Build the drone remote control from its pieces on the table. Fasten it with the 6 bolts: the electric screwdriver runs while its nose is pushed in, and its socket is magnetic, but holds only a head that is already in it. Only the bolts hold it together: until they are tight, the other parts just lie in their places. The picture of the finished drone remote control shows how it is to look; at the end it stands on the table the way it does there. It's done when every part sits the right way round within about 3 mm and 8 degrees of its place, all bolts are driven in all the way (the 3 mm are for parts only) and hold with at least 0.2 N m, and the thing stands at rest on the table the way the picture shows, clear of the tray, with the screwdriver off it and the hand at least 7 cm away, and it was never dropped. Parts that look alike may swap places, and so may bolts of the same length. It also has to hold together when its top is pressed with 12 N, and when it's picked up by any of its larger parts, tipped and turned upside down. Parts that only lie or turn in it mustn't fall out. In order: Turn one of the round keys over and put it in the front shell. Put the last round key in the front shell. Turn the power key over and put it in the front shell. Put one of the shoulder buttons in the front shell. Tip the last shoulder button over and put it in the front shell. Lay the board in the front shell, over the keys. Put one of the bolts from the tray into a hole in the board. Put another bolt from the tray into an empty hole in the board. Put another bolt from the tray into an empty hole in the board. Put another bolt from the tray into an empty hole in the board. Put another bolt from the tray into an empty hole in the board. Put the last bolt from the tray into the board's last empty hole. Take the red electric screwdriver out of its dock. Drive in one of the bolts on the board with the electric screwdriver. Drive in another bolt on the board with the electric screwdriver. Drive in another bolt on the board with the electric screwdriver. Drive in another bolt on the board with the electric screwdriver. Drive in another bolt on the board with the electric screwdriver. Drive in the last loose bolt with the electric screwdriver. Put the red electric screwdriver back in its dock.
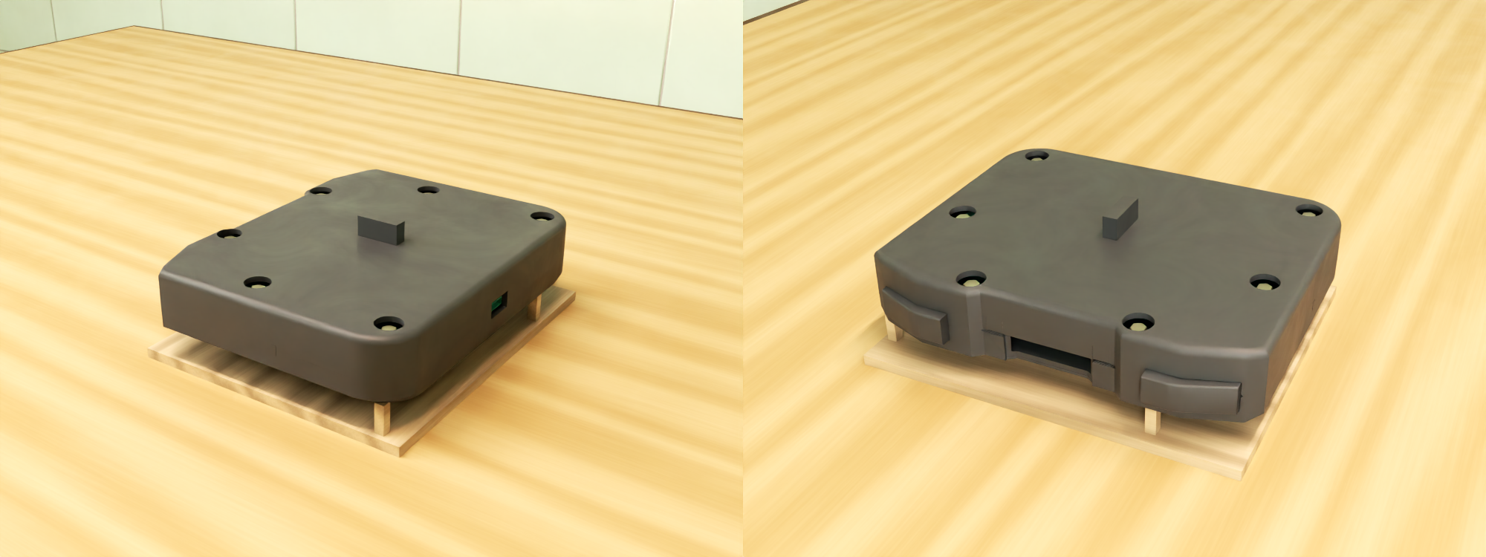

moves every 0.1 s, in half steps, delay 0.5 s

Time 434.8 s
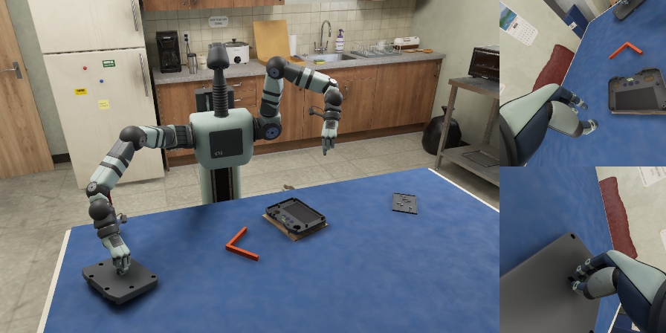C526 R389699478485597483577501437004t513531604i520547606m505547605r492536547e391617556 L567643573500600501525499597014t513479604i513442605m506463562r492466555e524574626

R500456502509500491500
R498456502513500489500
R496452502513500489500
R496450504513500489500
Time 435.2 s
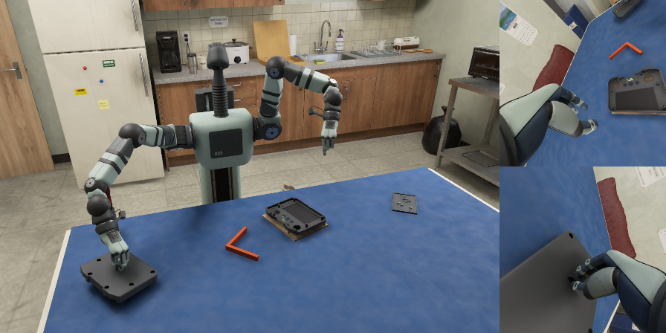C526 R389695478486598484577501436004t512530604i520546605m505547605r492536547e390615557 L567643573500600501525499597014t513479604i513442605m506463562r492466555e524574626

R496456504511500489500
R496466504509500493500
R498478502506500497500
hold
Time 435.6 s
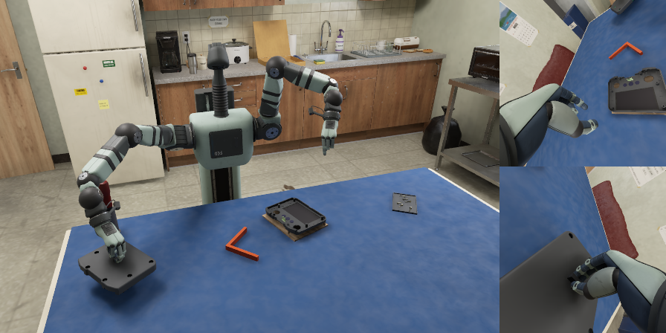C526 R388685478493599492577501436004t512530604i520546606m505547605r492536547e386615558 L567643573500600501525499597014t513479604i513442605m506463562r492466555e524574626

hold
hold
hold
hold
